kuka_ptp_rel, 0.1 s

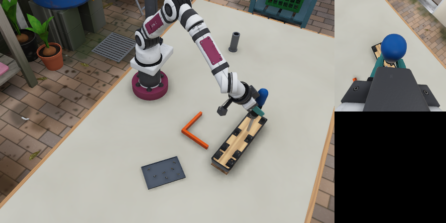R joints 26 34 86 27 69 -119, 502 -77 978, 40 49 -77, 77 -64 -2, 29. Camera 539 -804 1764, -31 55 -78, 87 49 1

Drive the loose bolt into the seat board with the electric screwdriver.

PTP_REL {A1 0.12, A2 0.33, A3 0.19, A4 0.50, A5 -0.63, A6 -0.22}
GRIP(0.0)
